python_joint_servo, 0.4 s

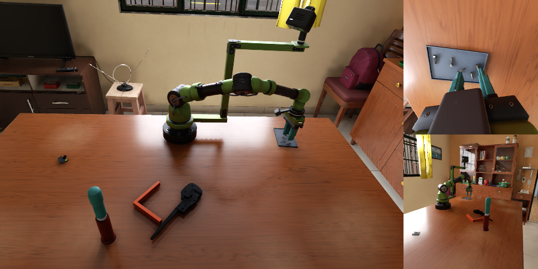R joints -57 61 52 70 -71 83 -17, 60 534 46, 0 -1 -100, 98 20 0, 36. Camera 1037 26 797, -79 7 -61, 4 100 5
arm.servo_j([-0.988, 1.064, 0.910, 1.223, -1.240, 1.456, -0.300])
arm.gripper.move(0.036)

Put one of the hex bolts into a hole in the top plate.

arm.servo_j([-0.928, 1.049, 0.916, 1.355, -1.236, 1.361, -0.220])
arm.gripper.move(0.015)
